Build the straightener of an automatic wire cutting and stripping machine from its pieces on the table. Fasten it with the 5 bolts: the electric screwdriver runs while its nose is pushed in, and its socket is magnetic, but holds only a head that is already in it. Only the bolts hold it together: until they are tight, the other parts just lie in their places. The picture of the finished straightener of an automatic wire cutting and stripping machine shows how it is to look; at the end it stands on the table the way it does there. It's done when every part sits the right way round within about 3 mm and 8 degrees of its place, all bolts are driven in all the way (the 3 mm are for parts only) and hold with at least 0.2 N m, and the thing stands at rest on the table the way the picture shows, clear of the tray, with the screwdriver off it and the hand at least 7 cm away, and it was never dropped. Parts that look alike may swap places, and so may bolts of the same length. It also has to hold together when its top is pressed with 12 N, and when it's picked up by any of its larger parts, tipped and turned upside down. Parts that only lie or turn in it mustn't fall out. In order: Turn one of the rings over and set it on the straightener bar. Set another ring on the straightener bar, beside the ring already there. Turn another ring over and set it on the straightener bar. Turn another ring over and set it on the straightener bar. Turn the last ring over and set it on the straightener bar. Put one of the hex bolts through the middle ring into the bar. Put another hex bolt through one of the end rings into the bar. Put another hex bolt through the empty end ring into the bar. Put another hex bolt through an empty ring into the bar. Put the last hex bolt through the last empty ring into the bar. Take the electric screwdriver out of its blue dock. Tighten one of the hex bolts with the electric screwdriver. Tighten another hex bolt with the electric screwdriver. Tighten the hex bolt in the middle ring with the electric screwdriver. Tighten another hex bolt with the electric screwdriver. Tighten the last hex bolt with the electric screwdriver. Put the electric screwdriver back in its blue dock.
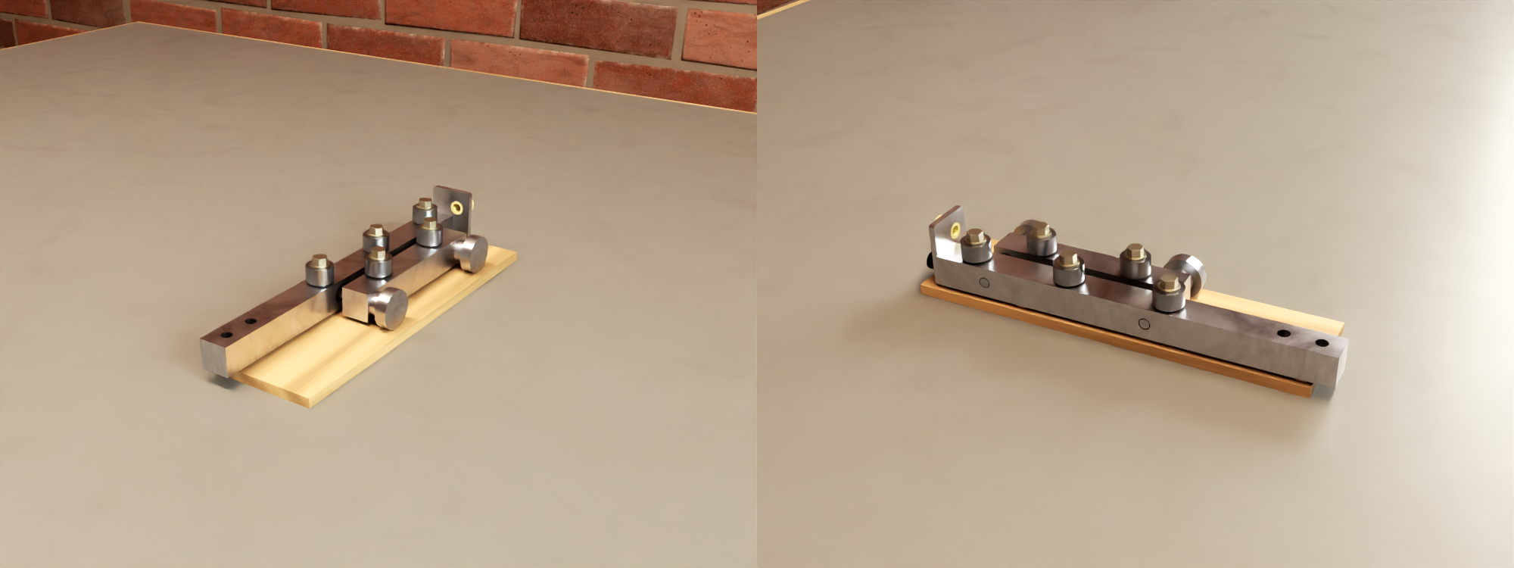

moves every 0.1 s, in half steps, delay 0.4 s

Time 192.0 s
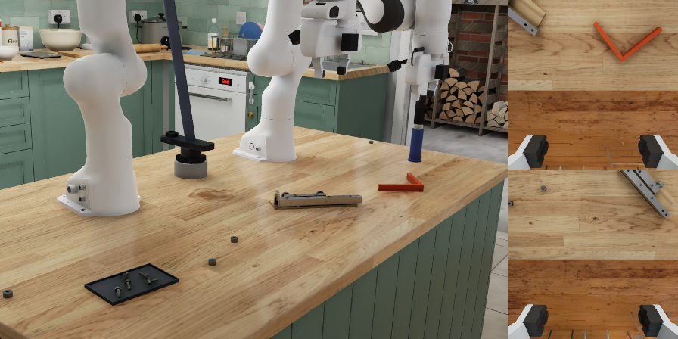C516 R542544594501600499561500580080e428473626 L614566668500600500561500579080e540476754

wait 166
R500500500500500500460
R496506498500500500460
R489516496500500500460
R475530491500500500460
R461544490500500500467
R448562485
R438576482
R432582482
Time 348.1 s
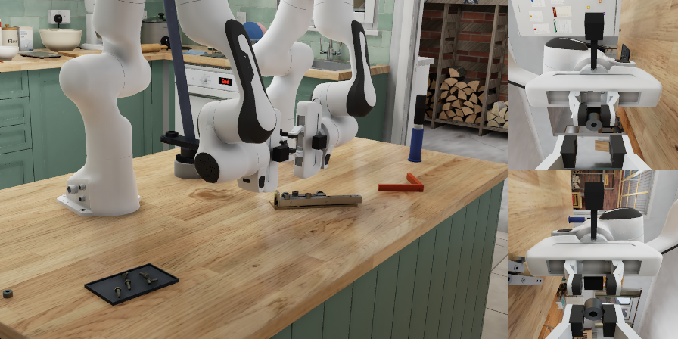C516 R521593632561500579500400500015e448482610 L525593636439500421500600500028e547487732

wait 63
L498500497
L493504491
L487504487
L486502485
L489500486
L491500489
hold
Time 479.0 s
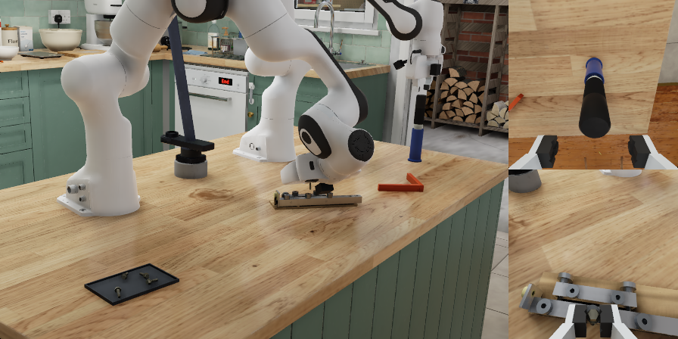C516 R539618643471552580594497535011e473503607 L642576777500600500565500576062e535473785

R498510501
hold
R498504501
R498504504
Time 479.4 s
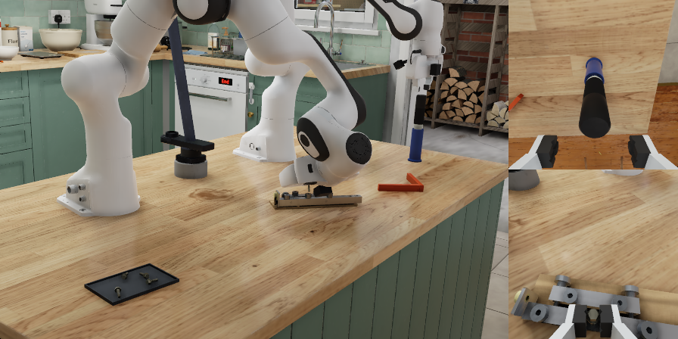C516 R538620645471552580594497535011e474503607 L642576777500600500565500576062e535473785

R499504506502500499500
R500504503510500503500
R502500496519500508500
R502500493518500506500
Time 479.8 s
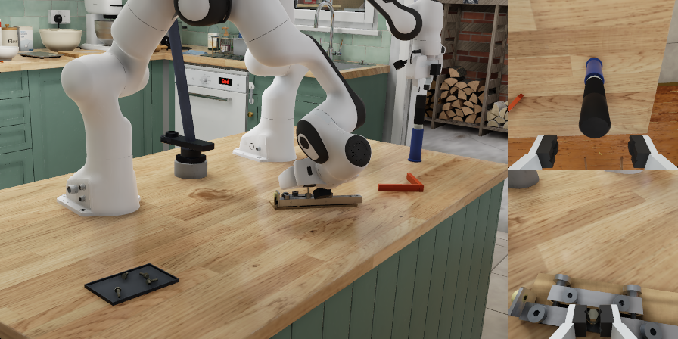C516 R538622645472552580594497535011e474504607 L642576777500600500565500576062e535473785

hold
hold
hold
hold
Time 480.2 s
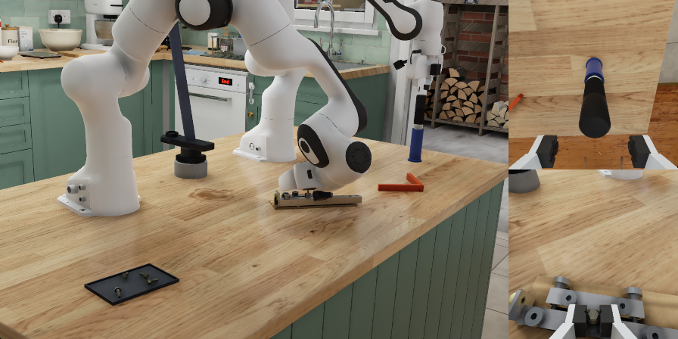C516 R538622645470546583594497535011e475507605 L642576777500600500565500576062e535473785

R500500497504500502500
R501504494515498506500
R501508494519500508500
R499510496
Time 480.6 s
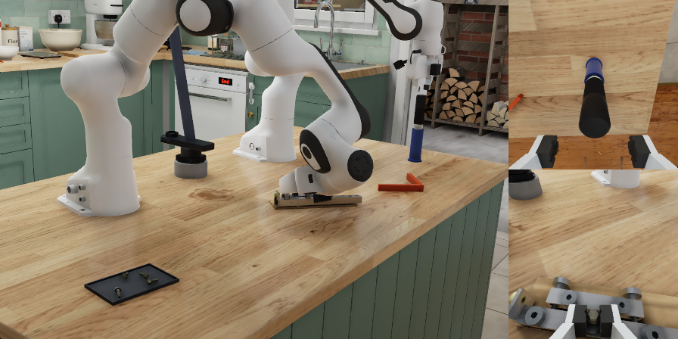C516 R538622645470543585594496535011e476509604 L642576777500600500565500576062e535473785

R502506499
R500506500
R500506500
R500504500
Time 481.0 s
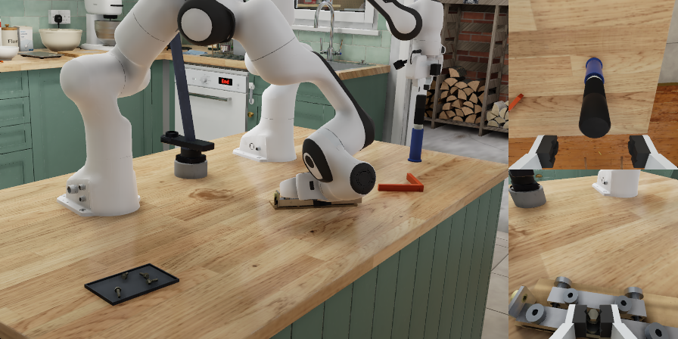C516 R538623644468534589594497535011e478514600 L642576777500600500565500576062e535473785

hold
hold
hold
hold
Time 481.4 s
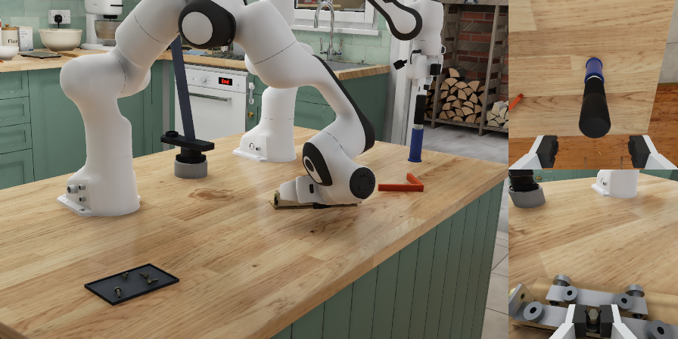C516 R538624644468533589594497535011e478515600 L642576777500600500565500576062e535473785

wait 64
R500500500500498500514
R500500500500498500506
hold
hold
hold
R500492500
R497480500
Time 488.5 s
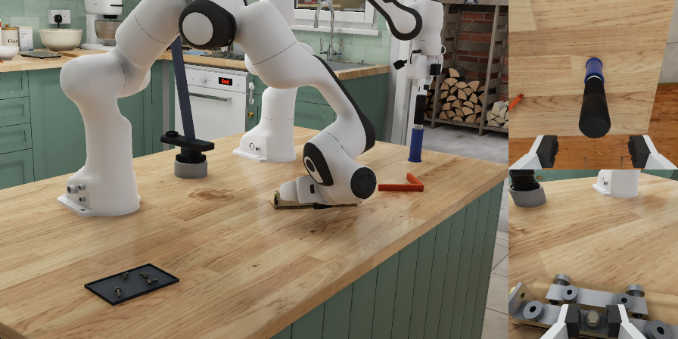C516 R538624644467534588593497536025e479515600 L642576777500600500565500576062e535473785

R496472495
R493470491
R482472474496500498500
R467476455492500496503
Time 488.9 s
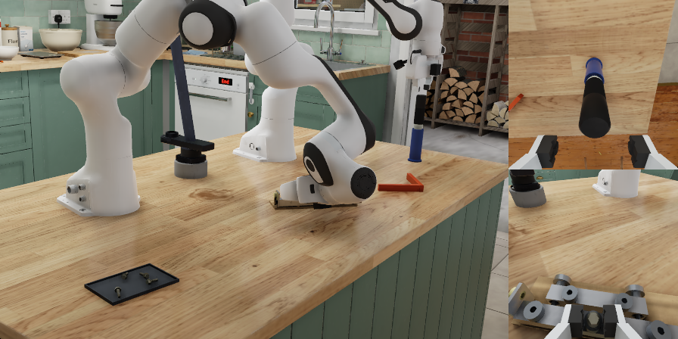C516 R538623644467534588593497536017e478513601 L642576777499600500565500576062e535473785

R453480433482502494500
R441486424477500493500
R436488415473498491500
R433494411473498491500
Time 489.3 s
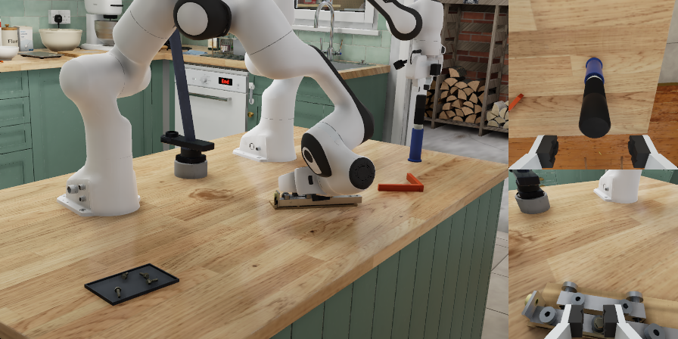C516 R535617640468536588593497536017e473507600 L642576777499600500565500576062e535473785

R433496411473500491500
R433498411473500491500
R434498412473498491500
R434500409473498491500
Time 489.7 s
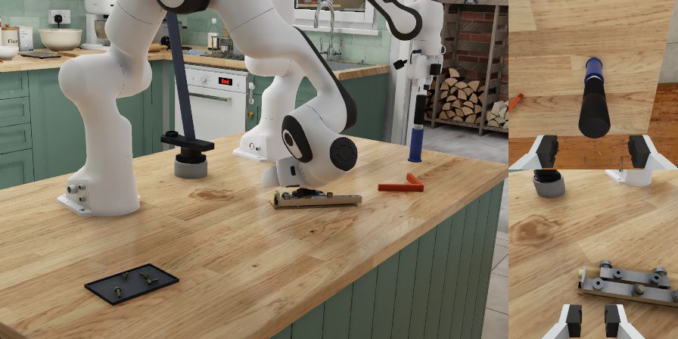C516 R523615624471551581593497536020e462494602 L642576777499600500565501576062e535473785

R433502411471498492500
R433504411470498491500
R434504409471498489500
R435504406473500491500
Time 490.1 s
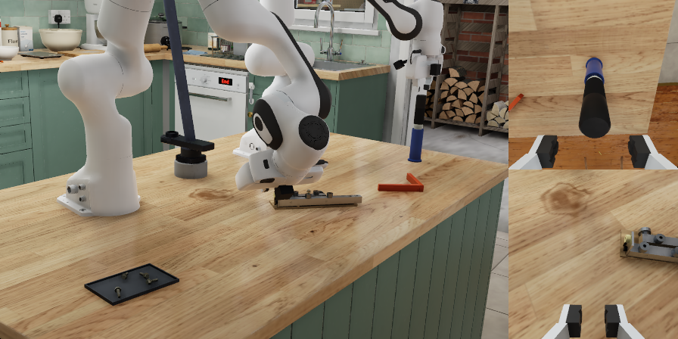C516 R511614607475566571593497536020e454488604 L642576777499600500565500576062e535473785

R436504408471500492500
R434504409470498491500
R433504408470498491500
R432504406473500491500
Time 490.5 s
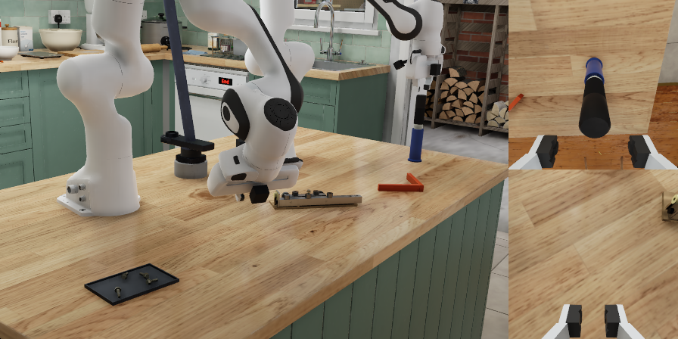C516 R496615588480580556593497537020e445482606 L642576777500600500565500576062e535473785

R433508408473500491500
R434510409470500491500
R434510409470498491500
R434508409471498489500
